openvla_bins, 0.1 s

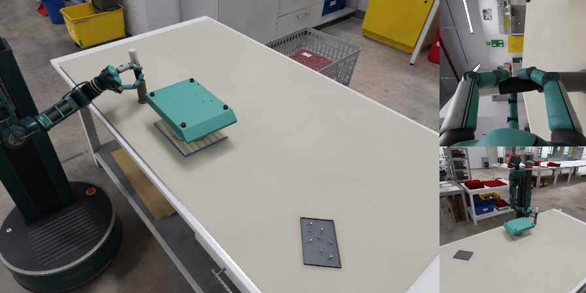R -317 -297 1327, 80 -37 47, -33 39 86, 28, tips 0 -16 148, 15 9 149, -28 16 152. Base. Camera 813, 1 -74 -67

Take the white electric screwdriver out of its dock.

128 128 128 128 128 128 74 128 121 130 134 131 130 125 130 128 128 128 128
